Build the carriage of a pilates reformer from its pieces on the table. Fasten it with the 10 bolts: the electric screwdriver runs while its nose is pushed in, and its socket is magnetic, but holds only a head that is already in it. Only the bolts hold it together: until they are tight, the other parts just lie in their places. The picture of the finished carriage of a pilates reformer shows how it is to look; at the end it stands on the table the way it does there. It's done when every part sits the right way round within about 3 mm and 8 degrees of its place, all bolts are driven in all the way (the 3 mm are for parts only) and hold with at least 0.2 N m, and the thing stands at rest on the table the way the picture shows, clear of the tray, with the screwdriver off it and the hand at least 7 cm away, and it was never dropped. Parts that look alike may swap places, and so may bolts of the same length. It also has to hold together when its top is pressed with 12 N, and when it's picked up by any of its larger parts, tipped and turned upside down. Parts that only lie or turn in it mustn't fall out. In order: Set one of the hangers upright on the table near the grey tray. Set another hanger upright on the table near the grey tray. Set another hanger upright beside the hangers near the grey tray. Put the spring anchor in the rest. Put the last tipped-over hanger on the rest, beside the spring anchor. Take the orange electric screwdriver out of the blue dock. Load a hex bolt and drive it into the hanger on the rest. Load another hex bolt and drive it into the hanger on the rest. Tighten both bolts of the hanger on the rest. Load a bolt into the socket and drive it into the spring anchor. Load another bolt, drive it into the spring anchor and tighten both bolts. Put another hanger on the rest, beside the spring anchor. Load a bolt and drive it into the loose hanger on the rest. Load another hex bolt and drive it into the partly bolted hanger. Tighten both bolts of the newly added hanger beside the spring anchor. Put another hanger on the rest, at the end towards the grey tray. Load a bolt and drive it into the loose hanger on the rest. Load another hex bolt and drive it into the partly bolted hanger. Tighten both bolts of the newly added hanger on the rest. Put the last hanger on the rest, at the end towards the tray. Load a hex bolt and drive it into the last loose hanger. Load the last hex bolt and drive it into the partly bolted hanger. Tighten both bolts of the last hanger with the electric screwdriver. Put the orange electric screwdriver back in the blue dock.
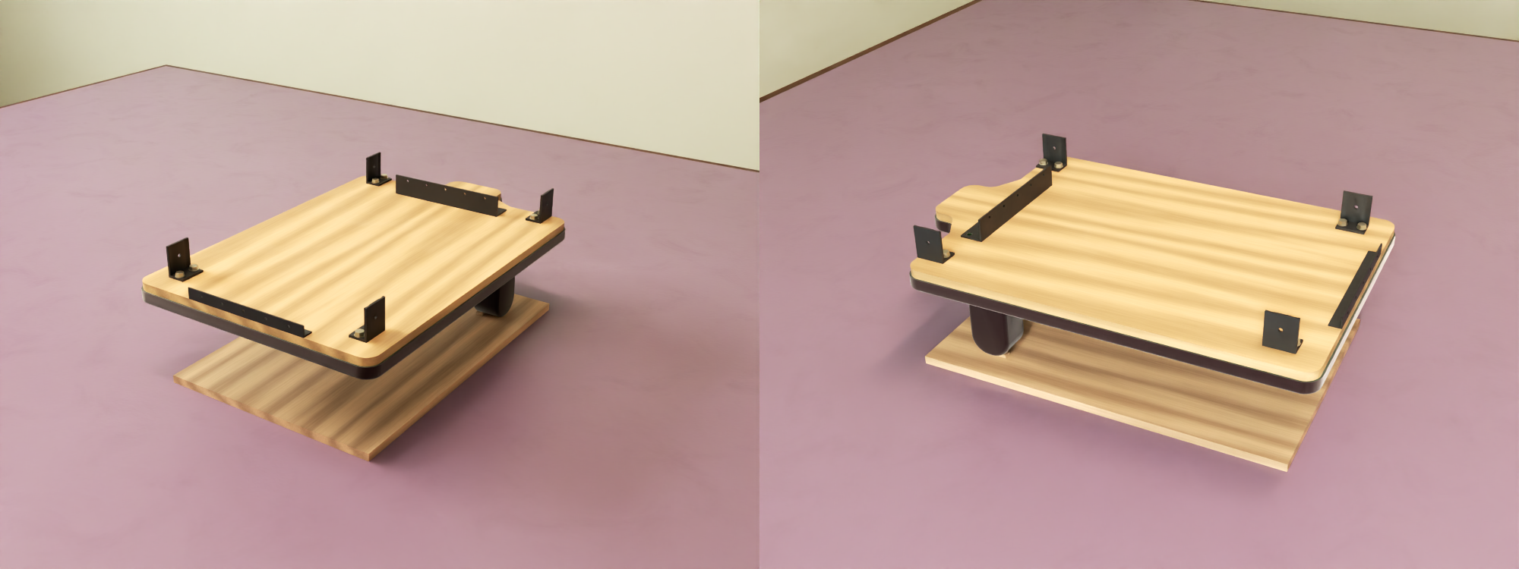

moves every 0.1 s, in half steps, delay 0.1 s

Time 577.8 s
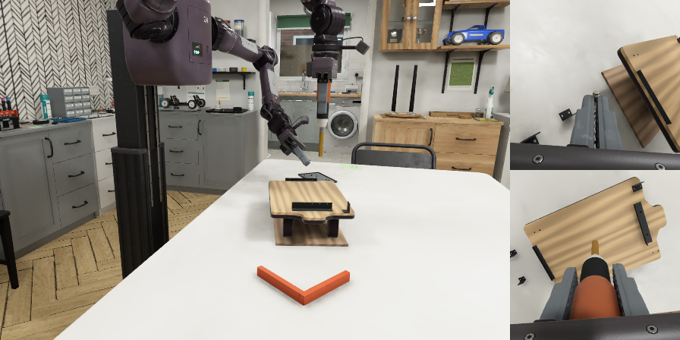C514 R543521487500600499466499406034e478433454 L545571553541552425443451434002e509481659

R486498590502534500500e527494540 L483492470499516468500
R484498590500534500500e527488548 L483492470499514468500
R484500590500534500500 L484492472499512468500
R484506592500534500500e531508547 L484494472499512468500e502532480
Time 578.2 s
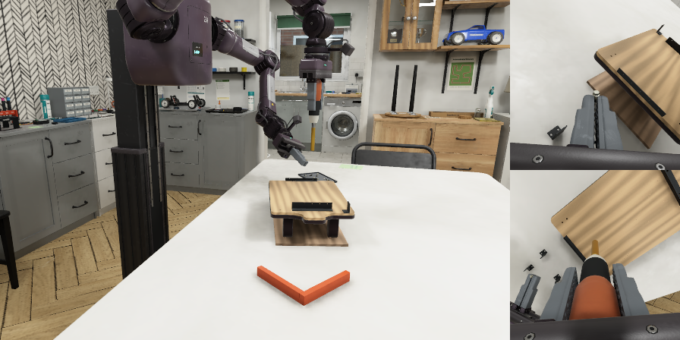C514 R541521507500600499443499418034e483430463 L542570547544542420425467442002e511486655

R486510590500534500500e529498557 L486496472499512468500e494536484
R488512590500534498500 L488496474499510468500
R487514580500530498500 L486496476499508470500
R489518568502526500500e525518546 L486498476500508472500
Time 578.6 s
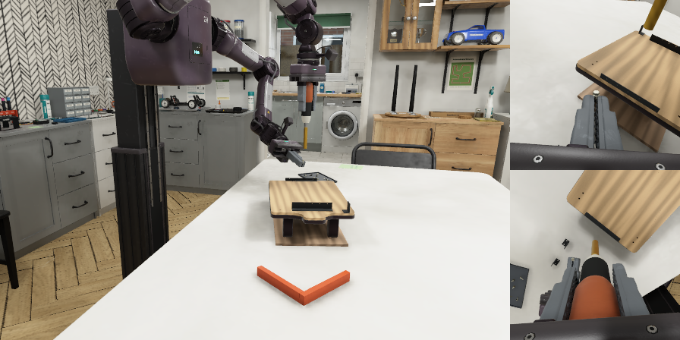C514 R538525527501600498424499435034e490431474 L539569541546530417415487449002e510493651

R493516548502522500500 L488500480500506478500
R493512530500514500500 L492500486502504486500
R492506516500508500500 L494500492502502492500
hold
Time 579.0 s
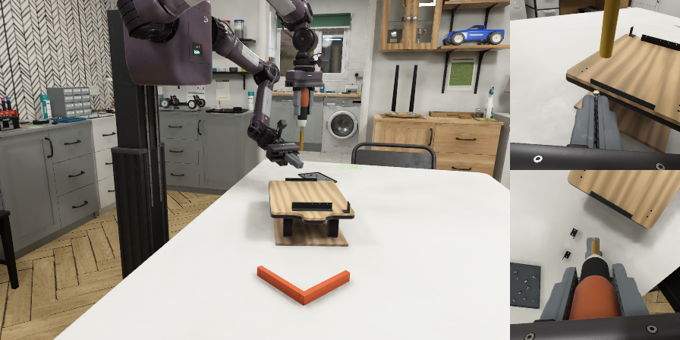C514 R537528538500600498415499447034e494435482 L537569538546524415412500452002e511497647

hold
hold
L498498500
hold
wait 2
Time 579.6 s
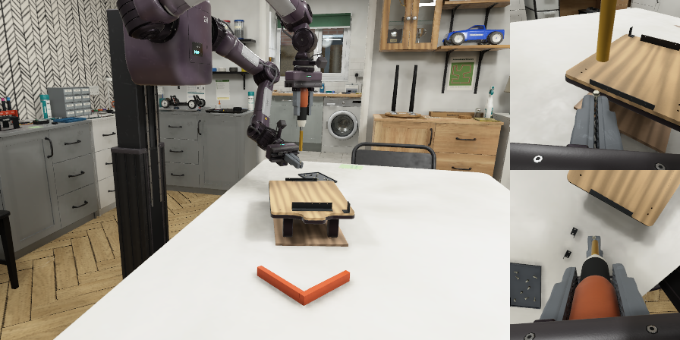C514 R537528538500600499415499447034e494435482 L537569538546524415412500452002e511497647

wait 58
R498500498
R498504500
R498510500
R498518498
R498522498
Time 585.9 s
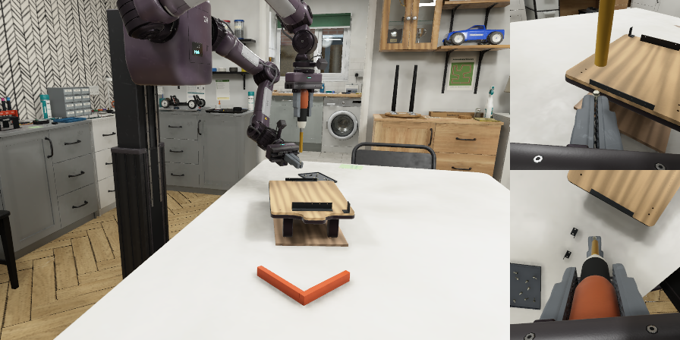C514 R537531538500600499415499447034e495437483 L537569538546524415412500452002e511497647

R498522500
R498520500
R498514500
R498506500
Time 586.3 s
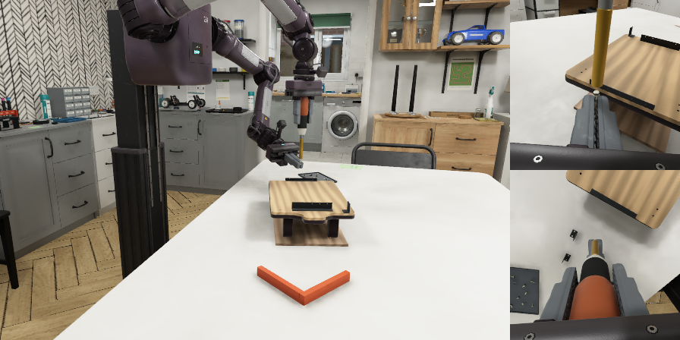C514 R538536538500600499415499447034e496439483 L537569538546524415412500452002e511497647

hold
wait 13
R496496498
R494496498
hold
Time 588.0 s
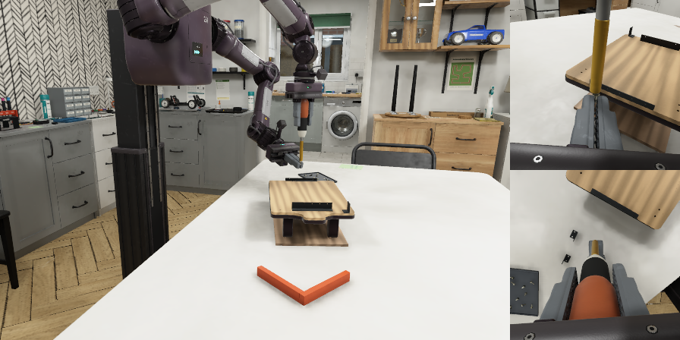C514 R538537538500600499415499447034e496439483 L537569538546524415412500452002e511497647

hold
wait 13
R496500498
R496504498
hold
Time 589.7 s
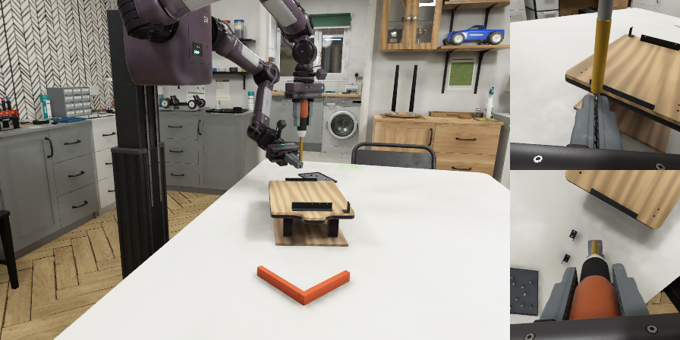C514 R537537538500600499415499447034e496440483 L537569538546524415412500452002e511497647

R498500498500506498500 L498496498
R496498498500544498500
R496498498500590500500e504520498
R496500498500610500500e504510504
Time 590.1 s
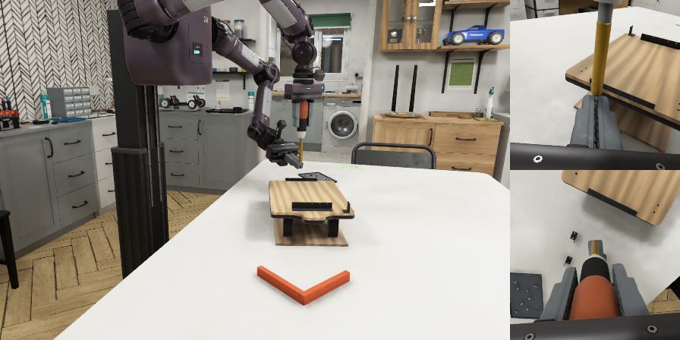C514 R537537538500600499405500468034e496442482 L537569538546524415412500452002e511497647

R496500500500616500500e502502504
R496498500498616498500e502502504
R494498500500608498500e500498506
R496498500500552500500
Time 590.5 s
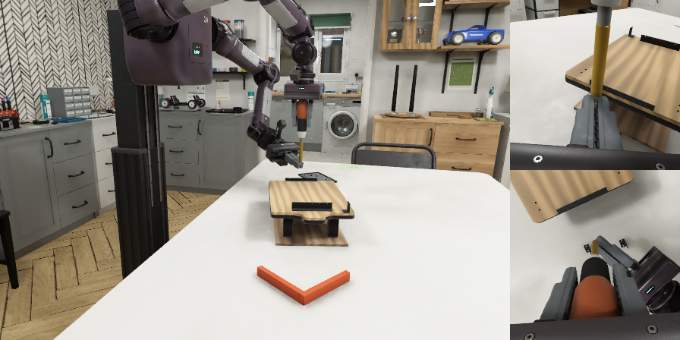C514 R537537538500600498414501552034e496442483 L537569538546524415412500452001e511497647

R498498498500488500500
R498498498500474500500
hold
hold
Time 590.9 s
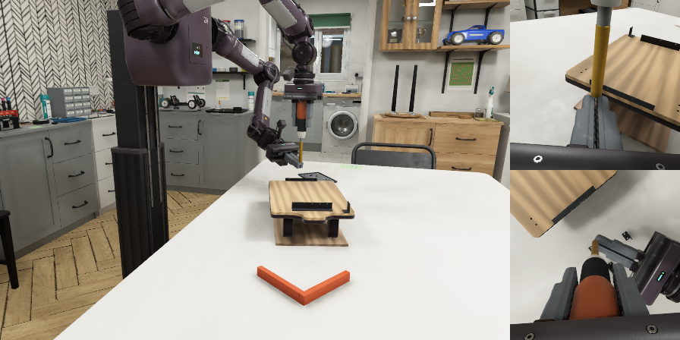C514 R537538538499600498416500554034e496441483 L537569538546524415412500452002e511497647

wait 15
L498498500500500498515
L498498500500500500510
hold
hold
hold
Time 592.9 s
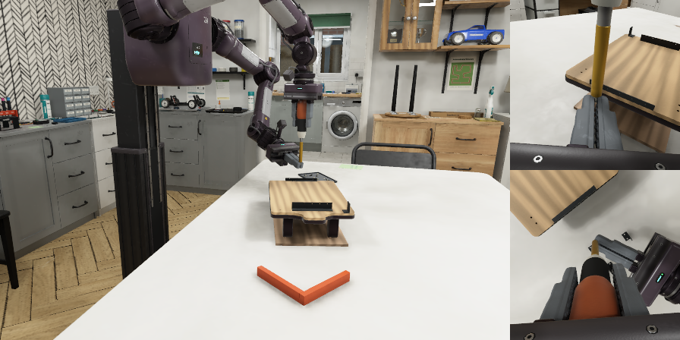C514 R537538538499600498416500554034e496441483 L537569538546524415412500452004e511497647

hold
L496500498
hold
hold
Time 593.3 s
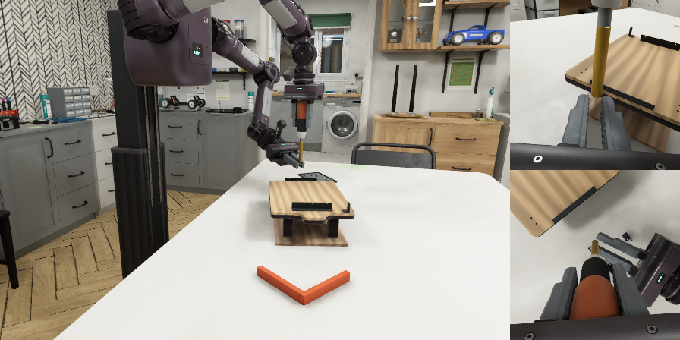C514 R537538538499600498416501554034e496441483 L537569538546524415412500452012e511498647

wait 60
L496498500
L494498504
R496496498 L492498510
R498494496 L488496516
R500488484502496500500 L482494526
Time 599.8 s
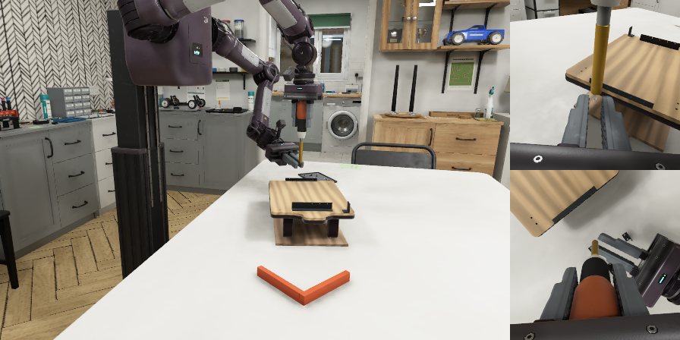C514 R537538538499600498416501554034e496441483 L536569539546524415412500452012e510497649

R502482472502492500500e492484484 L479492538500500500508
R503480454500490500500 L479490544504500500500e479480538
R507480438500488500500 L483488548510502500500
R509482424500486500500 L495494548518502500500e475464548
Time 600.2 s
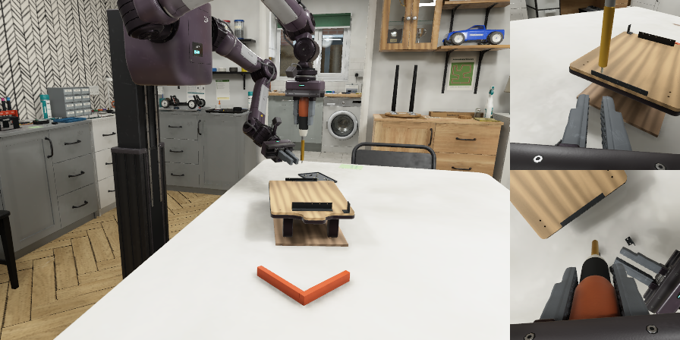C514 R538534530499600498412500548034e493437477 L532567548546526415412501452018e506492657

R511486416500484500500 L509500544524504502500
R510492412500484500500 L517506544528506504500
R510494410500484498500e477490460 L523508544532506501500
R508496410500484498500 L523512544534508503500
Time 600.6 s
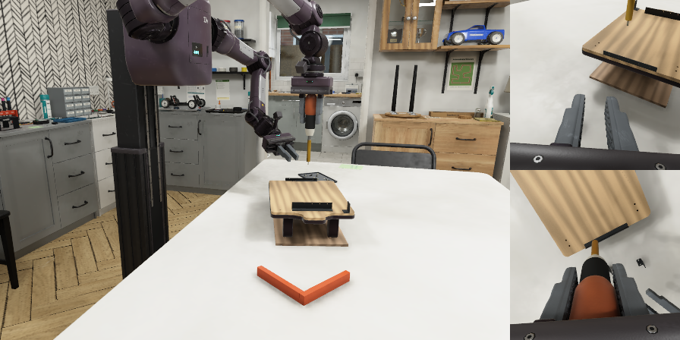C514 R541533512499600499407500537034e487434467 L535568559543543420411508456020e502482666

R508494412500484500500 L523512546534508503500
R508498412500484500500 L523510546532508503500
R512500414500484498500 L525508546532508505500
R513504416500484500500e488514476 L525508544534510505500
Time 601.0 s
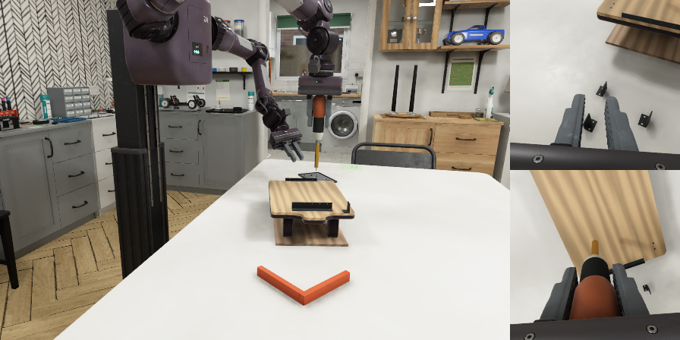C514 R544532493500600499403500525034e482434459 L541571569537562431408516465020e500474670

R513506416500484500500 L523510544534510505500
R512508414498484500500e492522478 L523512546532512507500
R510508412498482498500 L523510550532512507500
R509512420500484500500 L523510548532512507500
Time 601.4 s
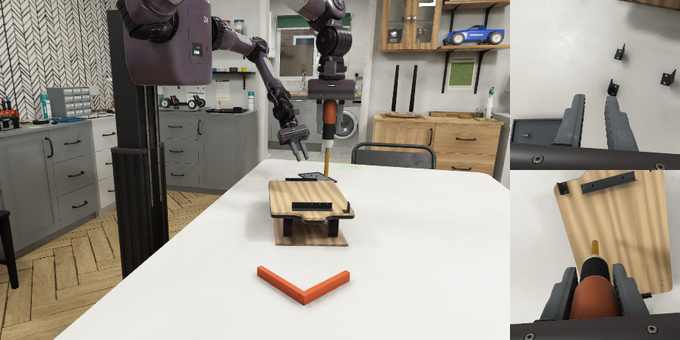C514 R547534474500600499401500513034e480438453 L546573579529579446405519477020e501470670

R509512428500486500500e502528490 L523512546532512507500
R507512446500488498500 L523512546530514509500
R505510462500492498500 L525512546530514509500
R502504480 L523516546530514509500
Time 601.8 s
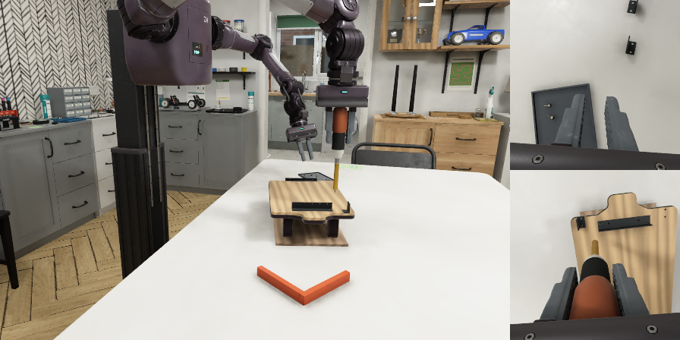C514 R549537461500600499400500503034e479442451 L551576588520590461402517489020e504468667

L521518544530514509500
L517522544530514511500
R496496500 L515524542530514511500
L513524536526512512500
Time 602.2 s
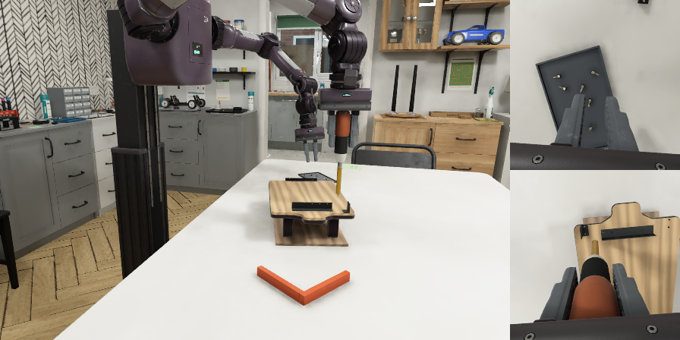C514 R550538458500600499400500502034e479442451 L557581599508598484400509504020e515467657

L510522528522510510500
L504518520516508508500
L502514512512506506500
hold
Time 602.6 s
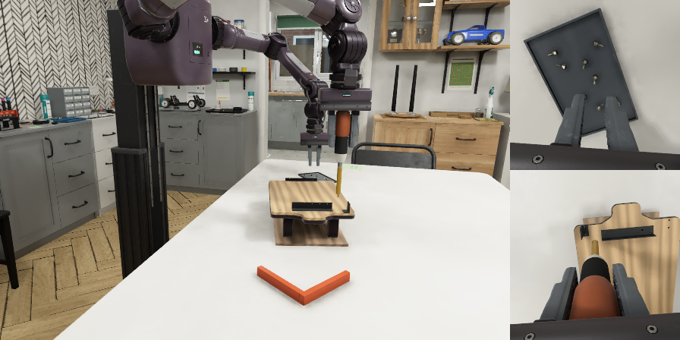C514 R550539458500600499400500502034e479442451 L559586605500600498401501512020e520469649

hold
hold
L498500500
L498500500
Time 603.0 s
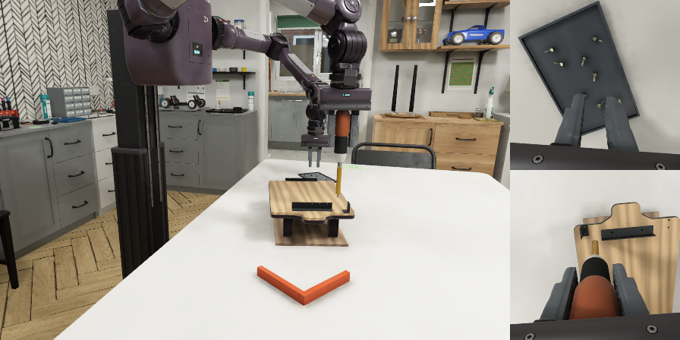C514 R550538458500600499400500502034e479442451 L559587605500600500401500513020e521469648

hold
hold
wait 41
R500500500
R504504496500498500500
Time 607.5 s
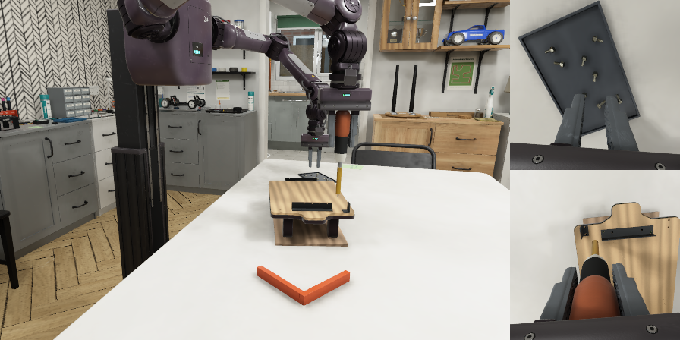C514 R550538458500600499400500502034e479442451 L559587605500600500401500513020e521469648

R510508494
R516512494500500500500
R514514496e522528518
R506514498 Le506496490
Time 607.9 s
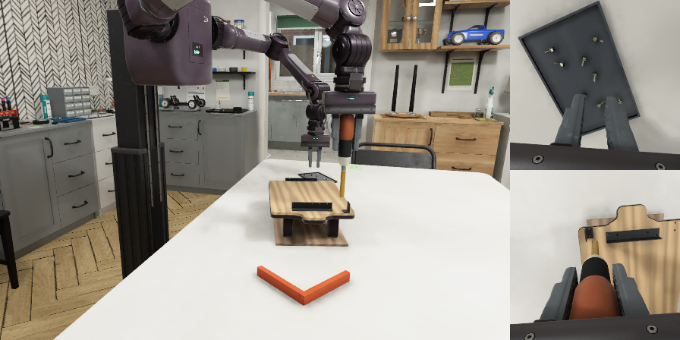C514 R553541457500600499400500501034e482444453 L559587605500600500401500513020e521469648

R500514498e512524506
R498510498
R496508498
R498502500
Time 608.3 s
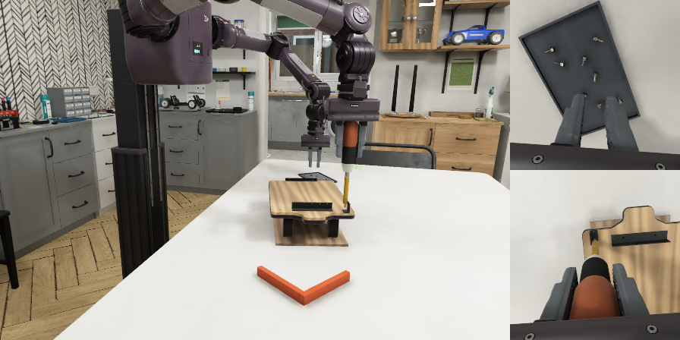C514 R554545456500600499400500501034e483449453 L559587605500600500401500513020e521468648

hold
hold
hold
hold
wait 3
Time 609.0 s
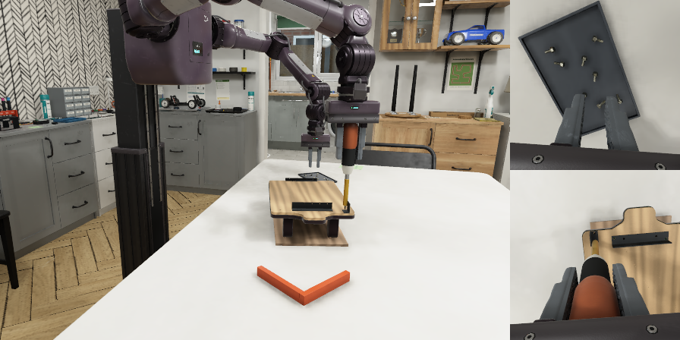C514 R554545456500600499400500501034e483449454 L559587605500600500401500513020e521468648

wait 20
R496500500
R498502500
R498502500
R496502500
R496502500
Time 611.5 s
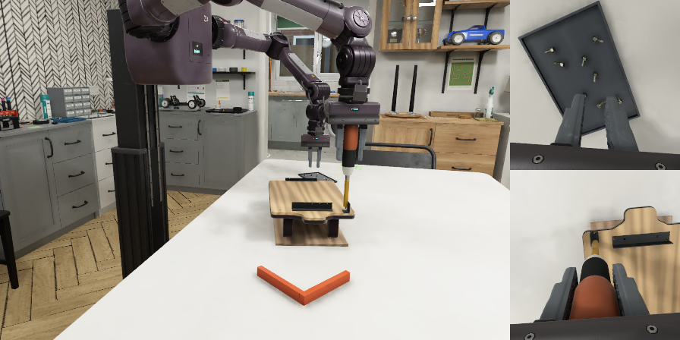C514 R555546456500600499400500501034e484450454 L559587605500600500401500513020e521468648

hold
hold
hold
hold
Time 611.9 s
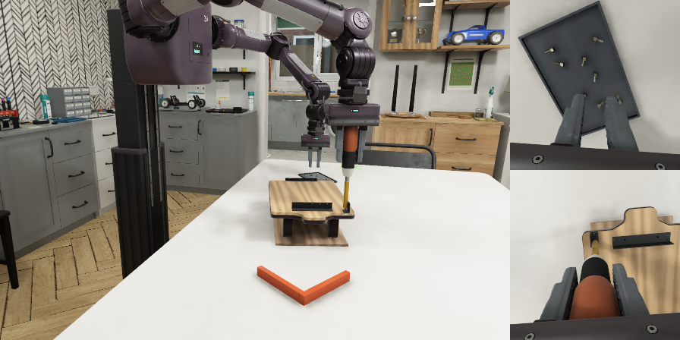C514 R555547456500600499400500501034e484450454 L559587605500600500401500513020e521468648

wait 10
R494496500
R494496502
hold
hold
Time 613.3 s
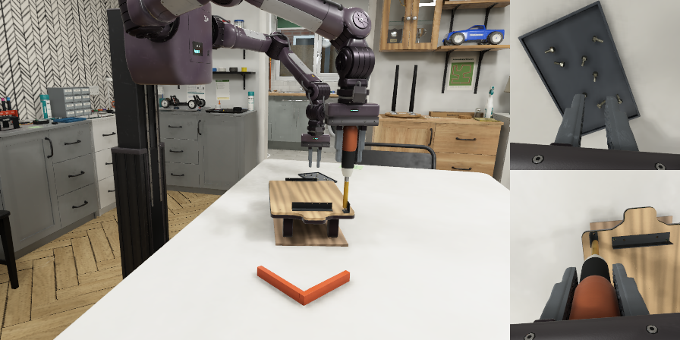C514 R554547456500600499400500501034e483450453 L559587605500600500401500513020e521468648

hold
R496498500
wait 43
R496498502
R496500502
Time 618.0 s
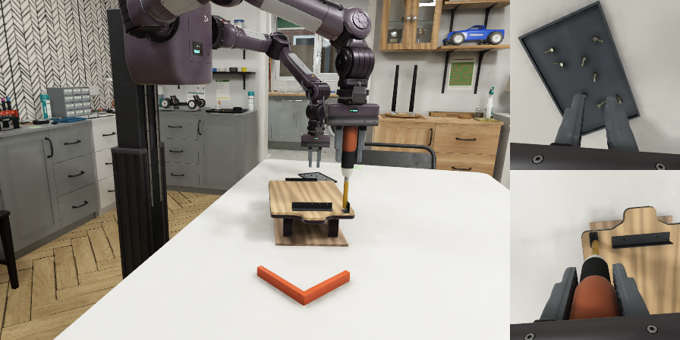C514 R554547457500600499400500501034e483450453 L559587605500600500401500513020e521468648

R496502500
R496500500
hold
hold
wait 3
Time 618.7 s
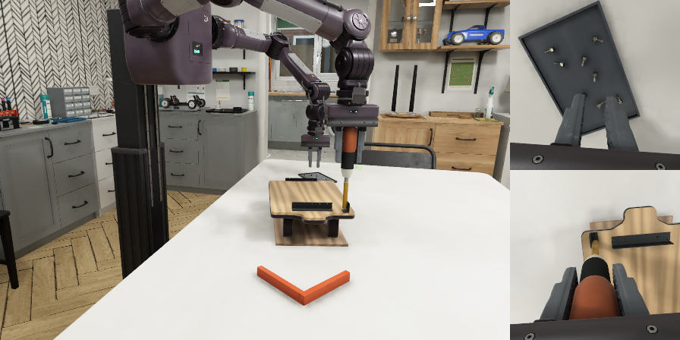C514 R554547457500600499400500501034e484450453 L559587605500600500401500513020e521468648

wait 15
R496500500
R496504500
R496506500
R496510500
R496512500
R496510500
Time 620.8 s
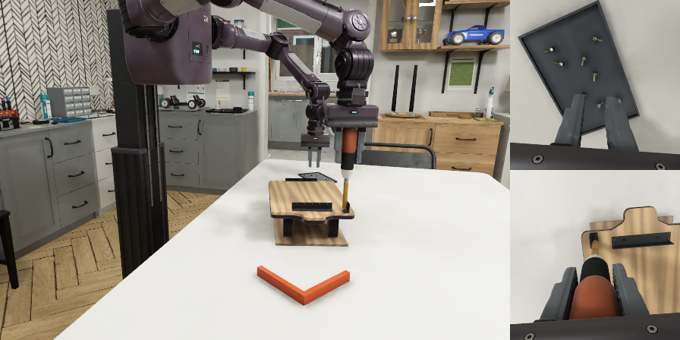C514 R554548457500600499400500501034e484451454 L559587605500600500401500513020e521468648

R496510500
hold
hold
R496510498
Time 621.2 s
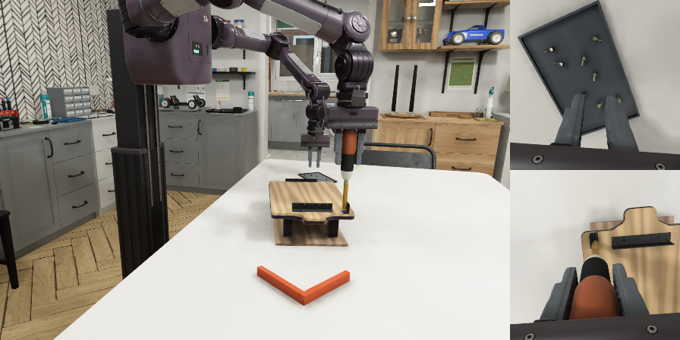C514 R554549457500600499400500501034e484451454 L559587605500600500401500513020e521468648

hold
hold
R496510498
hold
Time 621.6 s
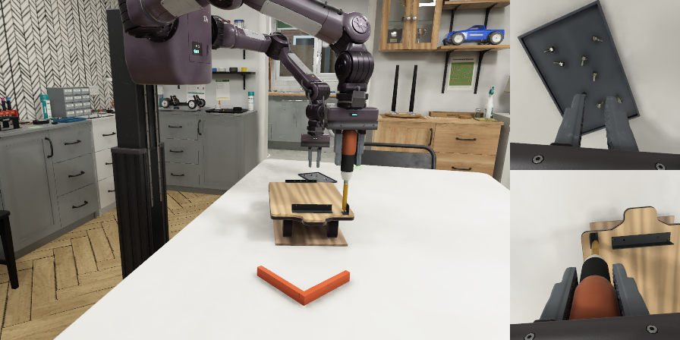C514 R554549457500600499400500501034e484452454 L559587605500600500401500513020e521468648

hold
hold
hold
R498508498
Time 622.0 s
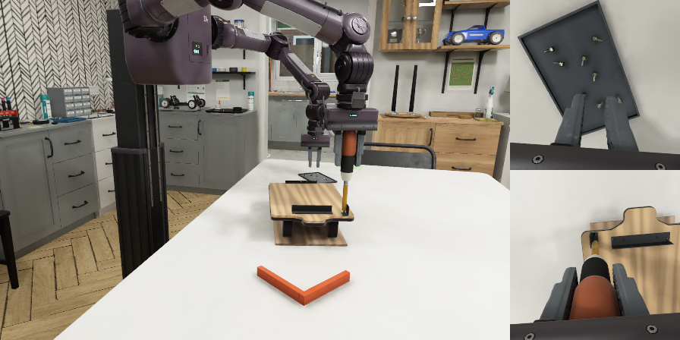C514 R554549457500600499400500501034e484452454 L559587605500600500401500513020e521468648

hold
R498508500
R496508500
hold
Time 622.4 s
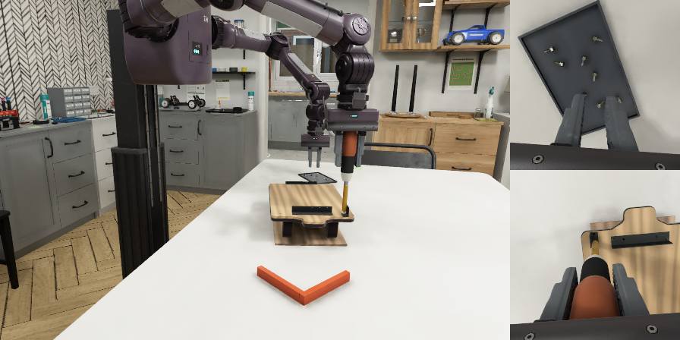C514 R554550457500600499400500501034e484452454 L559587605500600500401500513020e521468648

R496508498
R498508498
hold
R498508500
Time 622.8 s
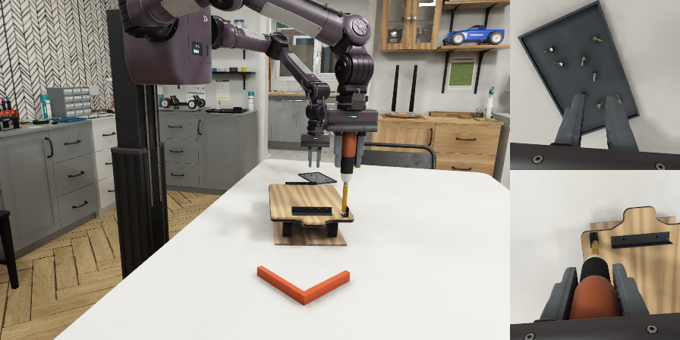C514 R554550457500600499400500501034e484452454 L559587605500600500401500513020e521468648

hold
hold
R496508498
R496510498
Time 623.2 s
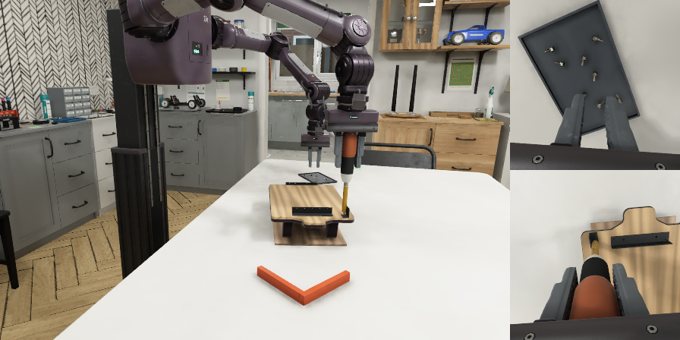C514 R554550457500600499400500501034e485452454 L559587605500600500401500513020e521468648

hold
hold
R498510500
hold
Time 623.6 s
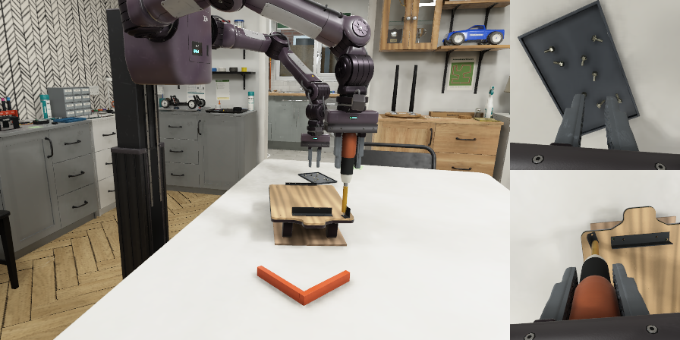C514 R554551457500600499400500501034e485453455 L559587605500600500401500513020e521468648

R496504498
R496492498
R498486498
R498490498
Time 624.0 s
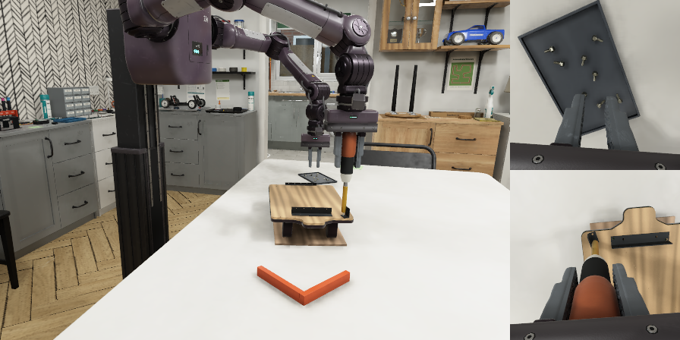C514 R554550457500600499400500501034e484452454 L559587605500600500401500513020e521468648

R498488498
R498486498
R500480498
R500474498
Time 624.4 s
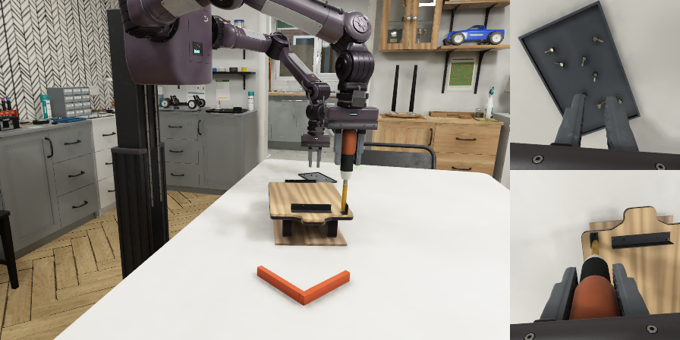C514 R554548457499600499400499501034e484450454 L559587605500600500401500513020e521468648

R496472500
R492472502
R488472504
R482476506
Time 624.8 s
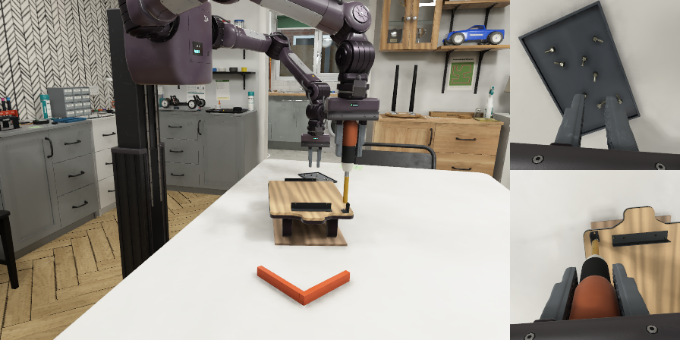C514 R554543457500600499400500501034e483448453 L559587605500600500401500513020e521468648

R478480506
R480486506
R486492504
R492494502 L498498500
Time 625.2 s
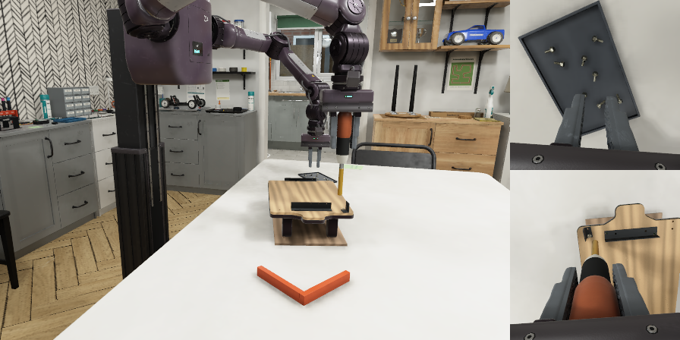C514 R550539458500600499400500501034e479446450 L559587605500600500401500513020e521468648

hold
hold
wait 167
L498498502500502500500
L500498504500504500500
